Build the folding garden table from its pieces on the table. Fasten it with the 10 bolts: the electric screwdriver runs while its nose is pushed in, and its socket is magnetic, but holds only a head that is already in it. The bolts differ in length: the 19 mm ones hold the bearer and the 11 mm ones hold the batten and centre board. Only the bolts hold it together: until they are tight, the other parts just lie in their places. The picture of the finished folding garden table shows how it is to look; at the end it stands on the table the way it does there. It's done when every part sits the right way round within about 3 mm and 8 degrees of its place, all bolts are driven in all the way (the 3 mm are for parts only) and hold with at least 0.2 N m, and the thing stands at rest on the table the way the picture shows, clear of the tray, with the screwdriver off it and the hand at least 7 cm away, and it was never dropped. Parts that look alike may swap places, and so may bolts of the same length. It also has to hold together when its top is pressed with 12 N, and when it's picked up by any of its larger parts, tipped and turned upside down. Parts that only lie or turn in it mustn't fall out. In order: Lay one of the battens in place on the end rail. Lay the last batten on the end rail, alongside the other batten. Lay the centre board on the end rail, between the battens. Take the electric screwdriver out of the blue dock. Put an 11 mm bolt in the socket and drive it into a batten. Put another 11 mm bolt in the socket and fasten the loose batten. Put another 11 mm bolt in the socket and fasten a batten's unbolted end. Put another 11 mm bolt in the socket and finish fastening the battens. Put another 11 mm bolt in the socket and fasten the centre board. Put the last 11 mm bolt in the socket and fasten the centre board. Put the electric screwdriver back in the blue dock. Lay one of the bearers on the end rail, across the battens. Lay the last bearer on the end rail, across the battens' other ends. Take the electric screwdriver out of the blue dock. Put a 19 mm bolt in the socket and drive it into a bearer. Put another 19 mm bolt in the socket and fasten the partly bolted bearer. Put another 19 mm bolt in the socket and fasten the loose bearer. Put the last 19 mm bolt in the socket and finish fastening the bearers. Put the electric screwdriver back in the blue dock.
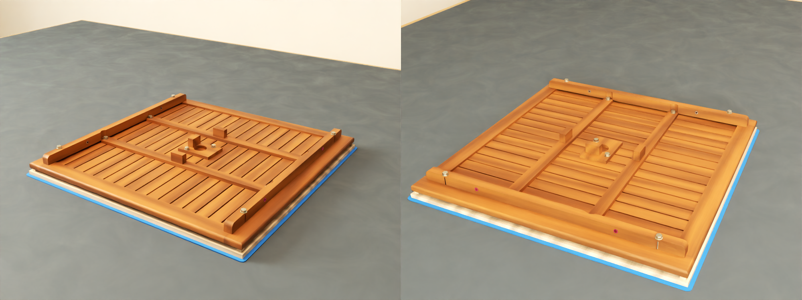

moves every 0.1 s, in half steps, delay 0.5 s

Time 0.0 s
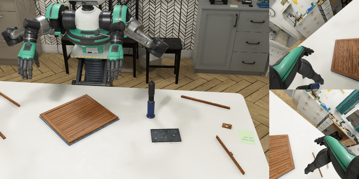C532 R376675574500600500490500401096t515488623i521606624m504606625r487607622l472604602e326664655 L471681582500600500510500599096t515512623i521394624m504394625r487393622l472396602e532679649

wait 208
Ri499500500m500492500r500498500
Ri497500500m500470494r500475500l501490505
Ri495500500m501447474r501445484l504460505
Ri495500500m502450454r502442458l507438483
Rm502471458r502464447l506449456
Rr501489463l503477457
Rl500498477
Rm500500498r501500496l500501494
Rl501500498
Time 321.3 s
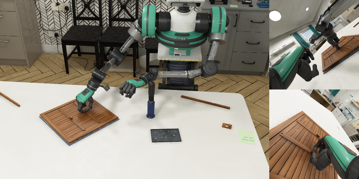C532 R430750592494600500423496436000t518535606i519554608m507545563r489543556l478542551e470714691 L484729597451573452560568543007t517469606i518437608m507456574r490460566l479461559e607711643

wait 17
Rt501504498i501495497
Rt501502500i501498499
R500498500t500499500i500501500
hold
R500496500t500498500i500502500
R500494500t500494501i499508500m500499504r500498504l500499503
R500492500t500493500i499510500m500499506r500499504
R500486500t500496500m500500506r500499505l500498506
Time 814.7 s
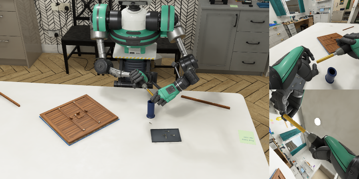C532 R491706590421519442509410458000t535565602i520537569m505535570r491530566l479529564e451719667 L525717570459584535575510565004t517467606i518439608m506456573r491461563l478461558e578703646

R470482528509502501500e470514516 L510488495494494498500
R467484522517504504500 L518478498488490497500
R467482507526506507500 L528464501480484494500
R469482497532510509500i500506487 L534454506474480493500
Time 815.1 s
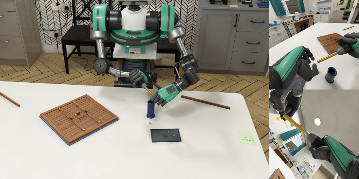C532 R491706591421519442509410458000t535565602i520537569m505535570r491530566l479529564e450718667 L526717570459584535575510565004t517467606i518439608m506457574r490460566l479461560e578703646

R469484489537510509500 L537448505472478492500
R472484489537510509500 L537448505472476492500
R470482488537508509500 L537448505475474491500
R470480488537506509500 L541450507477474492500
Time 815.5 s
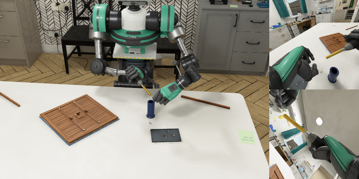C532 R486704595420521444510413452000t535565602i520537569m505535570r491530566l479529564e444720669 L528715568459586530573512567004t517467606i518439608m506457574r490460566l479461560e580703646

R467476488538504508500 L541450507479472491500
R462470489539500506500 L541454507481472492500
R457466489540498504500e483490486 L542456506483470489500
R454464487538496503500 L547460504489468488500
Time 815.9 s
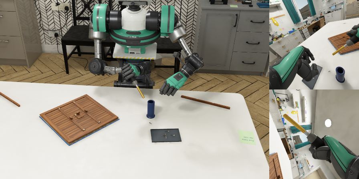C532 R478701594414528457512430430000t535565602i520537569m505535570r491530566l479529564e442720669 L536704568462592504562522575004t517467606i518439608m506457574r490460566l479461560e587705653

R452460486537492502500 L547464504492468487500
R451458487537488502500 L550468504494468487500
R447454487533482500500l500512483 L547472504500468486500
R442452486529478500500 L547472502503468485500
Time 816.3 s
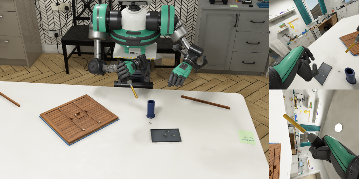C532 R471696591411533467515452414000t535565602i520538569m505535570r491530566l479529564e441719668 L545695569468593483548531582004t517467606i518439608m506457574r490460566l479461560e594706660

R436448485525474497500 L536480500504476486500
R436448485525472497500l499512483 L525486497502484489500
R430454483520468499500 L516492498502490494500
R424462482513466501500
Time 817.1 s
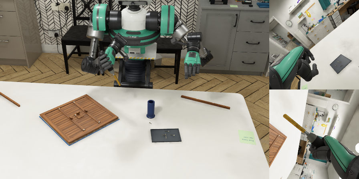C532 R450680586417544464536492407000t535565602i520538569m505535570r491530566l479529564e432714662 L562684569493596472520528594004t517467606i518439608m506457574r490460566l479461560e601700661

R430572483490502530500
R439578487489510531500
R450582489489516531500
R458584492490518530500
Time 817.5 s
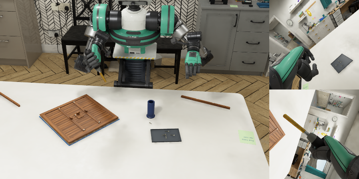C532 R433676580425541449557502418000t535565602i520538569m505535570r491530566l479529564e419713666 L563684569495596473518528594004t517467606i518439608m506457574r490460566l479461560e601699661

R468580494494516524500
R478570498495512518500
R488554500
R496538502t498505497
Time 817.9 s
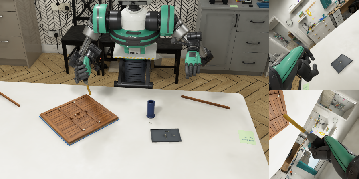C532 R418690577417522449554507416000t536565602i520538569m505535570r491530566l479529564e408716681 L563684569495596473518528594004t517467606i518439608m506457574r490460566l479461560e601699661

R502520501500500500500
R502512501
hold
hold
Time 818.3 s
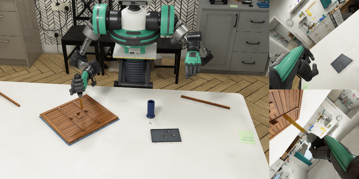C532 R412705576410505457543511411000t536565602i520538569m505535570r491530566l479529564e408719689 L563684569495596473518528594004t517467606i518439608m506457574r490460566l479461560e601699661

hold
Rl498512485
hold
hold
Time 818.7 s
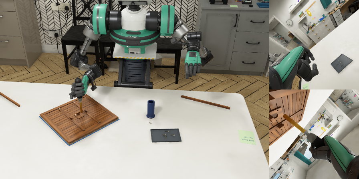C532 R412709576410505457543511410000t535565602i520538569m505535570r491530566l479529564e409720691 L563684569495596473518528594004t517467606i518439608m506457574r490460566l479461560e601699661

hold
hold
hold
Ri500506486l499512484
Rm501507486
hold
hold
hold
hold
Rm500507486
hold
hold
hold
Rl500512484
hold
hold
Rl499512484
hold
hold
hold
hold
hold
hold
hold
hold
hold
hold
hold
hold
hold
hold
hold
hold
Rl498512484
hold
hold
Rl499512484
Rm500507486
hold
hold
hold
hold
Ri501506487
hold
hold
hold
hold
hold
hold
hold
hold
Ri500506487
hold
Rl500512484
hold
hold
Rl499512484
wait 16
Rl498512484
hold
hold
Rl499512484
hold
hold
hold
hold
Rt499504497
hold
hold
hold
hold
Ri500506486
hold
Rt498504498
R500496500 L496504500t500499500i500501499
R500492500 L484514495504502500500t501497499i501504498m500500498r500499499l500500499
R500488500l500512484 L469528489508506498500t501496498m500500497r500500497l501500497
R499482502 L452546483513510499500i500503499m500500497
R496472502 L438562481516510498500i500502499m500500497r500500497l501500497
R493456503l499512484 L433568485516512498500t499502502i499498502m500500502r500500502l500500502
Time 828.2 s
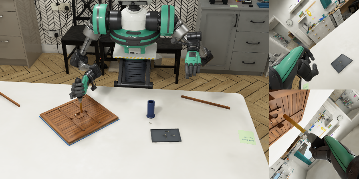C532 R412709576410505457543511411000t535565602i520538569m505535570r491530566l479529564e409720691 L563684569495596473518528594004t517467606i518439608m506457574r490460566l479461560e601699661

R486436503502498497500 L436570492514512497500m500500502r500500502l500500502
R478414508 L439574499511512498500
R472400510503496495500e465468477 L441578502509510497500m500500502r500500502l500500501
R465394513503496495500 L443582504509510497500t500501500l500500501
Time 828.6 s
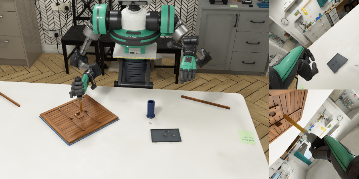C532 R412707576410504457543511411000t535565602i520538569m505535570r491530566l479529564e408720691 L555691566494598480523521595000t518463604i519442606m506457571r490460563l479461557e599700658

R460402514502494497500 L445584507509512497500
R452424519501490498500 L446584510508512495500
R448458526498488499500 L446584513508510495500
R447504530497488501500 L448582514508510495500
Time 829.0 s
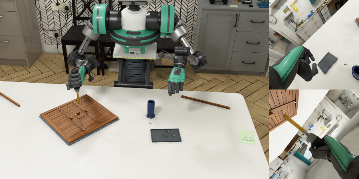C532 R409693577410506456544512411000t535565602i520538569m505535570r491530566l479529564e406717688 L542706565495599489531512595001t517465606i518440608m506457572r490460565l479461558e592703655

R458536528497488501500 L452572515505510496500
R475544520497490501500 L466554512
R488532511r499511489 L481534507501504498500
L493514503
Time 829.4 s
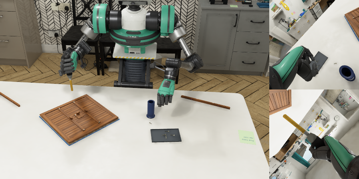C532 R400676580413508451550512414000t535565602i520538569m505535570r491530566l479529564e397710686 L531723566498600496538504592002t517466606i518440608m506457574r490460566l479461559e587707655

R500502500500500500500
hold
hold
hold
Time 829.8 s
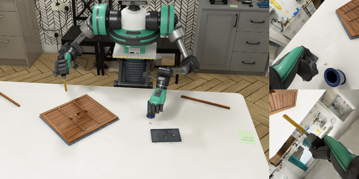C532 R393682584417506444556511418000t535565602i520538569m505535570r491530566l479529564e391708700 L523737569500600500543500590002t517466606i518440608m506457574r490460566l479461559e582711656

hold
Rl498512484
hold
Rm501508487
hold
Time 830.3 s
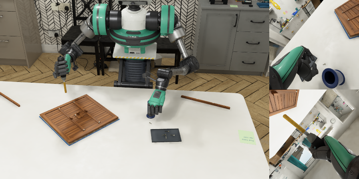C532 R393684584417505444556511418000t535565602i520538569m505535570r491530566l478529564e391708702 L523738569500600500544500590002t517466606i518440608m506457574r490460566l479461559e581711657

hold
Rl499512484
hold
Rr499511488
hold
Ri501506487
hold
hold
Rm500507487
Rl499512484
hold
hold
hold
Ri500506487
hold
Rt499504498
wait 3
Rl500512484
hold
Rt499505497
Rl499512484 L500500500
L499504502500504500500
L499510502502508501500
Rm500507486 L499520502503516499500
L496526502501524498500
L493530503501528498500
L493532503504530498500
L494532501504530498500
Rt498505497 L493532503504530498500
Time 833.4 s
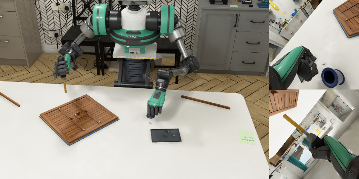C532 R393684584417505444556511418000t536565602i520538569m506535570r491530566l479529564e391708702 L522739569500600501547499588002t517466606i518440608m506457574r490460566l479461559e581711657

L494532501501530498500
L494530501501528498500
L497526501501520498500
L497522501503512499500
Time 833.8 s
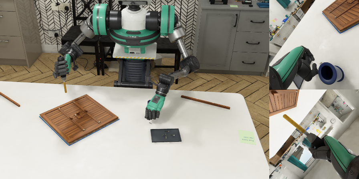C532 R393684584417505444556511418000t536565602i520538569m505535570r491530566l479529564e391708702 L521745570503600503564496577002t517466606i518440608m506457574r490460566l479461559e582711656

L500518500500506500500
L502514501500504500500
L503510502
L502506501
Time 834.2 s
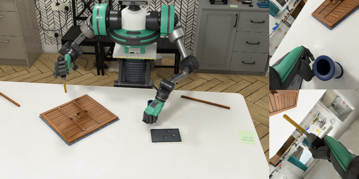C532 R393684584417505444556511418000t535565602i520538569m505535570r491530566l479529564e391708702 L520751570504600503576494564002t517466606i518440608m506457574r490460566l479461559e580710654

Rl498512484 L501506503
Rt498505496 L501506503
L501506503
hold
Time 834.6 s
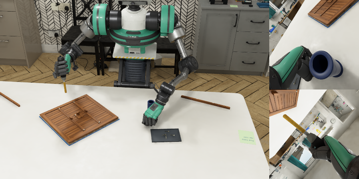C532 R393684584417505444556511418000t535565602i520538569m505535570r491530566l479529564e391708702 L520755570505600504580494559002t517466606i518440608m506457574r490460566l479461559e579710653

hold
R502498501 L501506503
Rl499512484
Rt499504498
hold
Lt500497500i500502501
L501504503t500495500i500504501
Rl500512484 L501502503
Rt498504498l499512484 Li500505500
Li500505500
Lt500499500
Lt500497500i500503500
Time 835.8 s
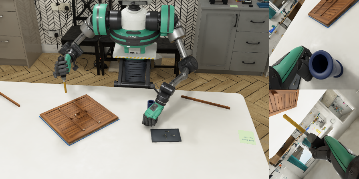C532 R393684584417505444556511418000t535566602i520538569m505535570r491530566l479529564e391708702 L520756570505600503580494559001t517465606i518441607m506457574r490460566l479461559e579710653

Lt501500500i500501500
Lt501498498i501503498m500499499r500500498l500500499
Lt501497497m500500497r500500497l501500497
Lm500500497r500500497
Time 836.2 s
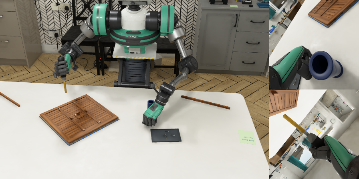C532 R393684584417505444556511418000t535565602i520538569m505535570r491530566l479529564e391708702 L520756570505600504580494559000t517461606i519446608m506457574r490460566l479461559e579710653

Ri500506486 Li500504499m500500497r500500497l501499497
Lt500497499m500500497r500500497
Lm500500497r500500497l500500498
Lm500500497r500500497l500500498
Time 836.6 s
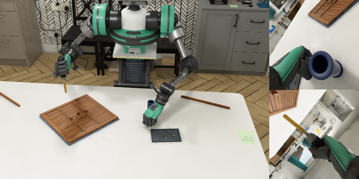C532 R393684584417505444556511418000t535565602i520538569m505535570r491530566l479529564e391708702 L520755570505600504580494559000t517461607i519447608m506457574r490460566l479461559e579710653

Lm500500497l500500498
Lr500499498l500499498
L502502501m500499498
L502500501r500498499
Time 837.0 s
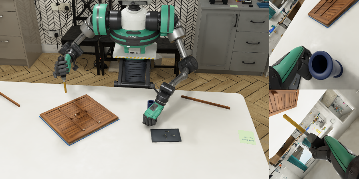C532 R393684584417505444556511418000t535565602i520538569m505535570r491530566l479529564e391708702 L520756570505600504580494559000t518460605i519448607m506457569r490460562l479460555e579710653

L502496501
L502492501i501503498
L500486500
L500482500m500500499r500499499
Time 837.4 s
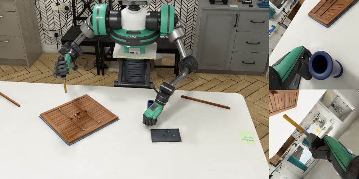C532 R393684584417505444556511418000t535565602i520538569m505535570r491530566l479529564e391708702 L520756570505600504580494559000t518461606i519448608m506456566r490460558l479459553e579710653

Rt499504497 L500480500
L500480500l500499499
L500484500
L502490501
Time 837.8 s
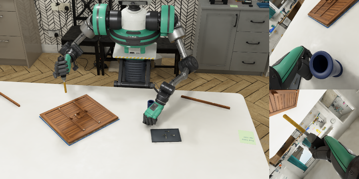C532 R393684584417505444556511418000t535565602i520538569m505535570r491530566l479529564e391708702 L520755570505600504580493559000t518461606i519448608m506455565r490458558l478459552e579710653

hold
hold
hold
hold
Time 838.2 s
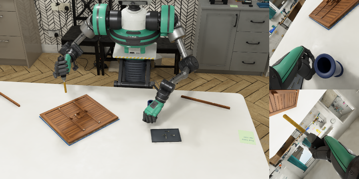C532 R393684584417505444556511418000t535565602i520538569m505535570r491530566l479529564e391708702 L520751570505600504580494559000t518460606i520448608m506456564r490457557l478459552e580709653

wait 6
Rm500507487l500512484
Rt498503498 Li500504497
Lt500497499
hold
Rl499512484
hold
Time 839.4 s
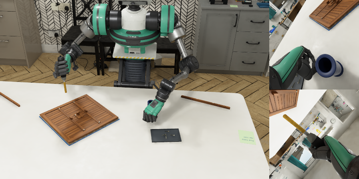C532 R393684584417505444556511418000t535565601i520538569m505535570r491530566l479529564e391708702 L520750570505600504580494559000t518460606i520448608m506456564r490457557l478458551e580709652

Ri501506487
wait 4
Rt499504498
hold
R502498501i500506487
R515496503501504498500 L499494502
R536494504501506498500m501507487 L499486502
R564488504502510497500 L500474500502498501500
R588484504502516497500 L501466498502498504500
R607482505500520496500 L499456497504496505500
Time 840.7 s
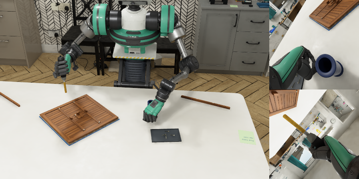C532 R393684584417505444556511418000t535565602i520538569m505535570r491530566l479529564e391708702 L520750570505600504580494559000t518460606i519448608m506456564r490457557l478458551e580709652

R613484506499520494500l498512485 L501452498506496506500
R615488510496520495500t499505498r498511488 L500452496507494507500
R614494515494522494500 L502456497509492508500
R613504516490524493500 L500464496511492509500
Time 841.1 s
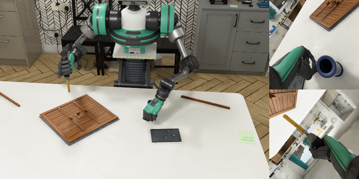C532 R399683585415506447553511416000t535565602i520538569m506535570r491530566l479529564e394711698 L520748570505600504580493560000t518460606i519448608m506456564r490457557l478458551e580708652

R607512515487522491500 L499474497512492510500
R602526516483520489500r499511488 L502480497512490510500
R596534517480518487500t498505496m500507487 L501482498511490512500i501504497
R589544517476516482500l499512484 L501486498511490512500
